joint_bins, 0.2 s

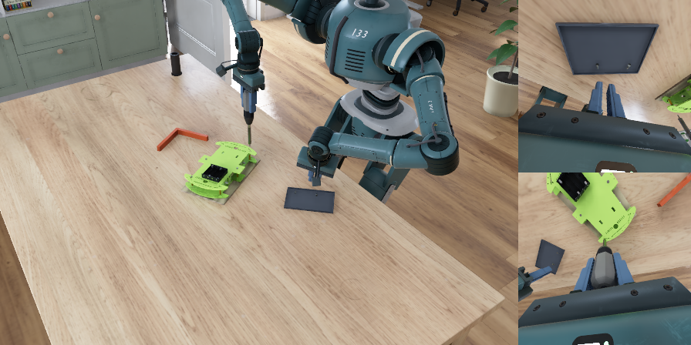R joints 119 30 -118 113 -71 69 73, 398 -100 221, 1 1 -100, 2 -100 -1, 32. L joints 63 56 -86 119 -92 70 94, 322 150 67, -21 -33 -92, 60 -79 15, 10. Torso joints 386. Base. Camera 1107 1067 1017, -43 -67 -61, -84 54 0

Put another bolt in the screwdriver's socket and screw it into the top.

128 128 128 128 128 128 128 1 124 125 124 128 120 131 165 23 128 128 128 128
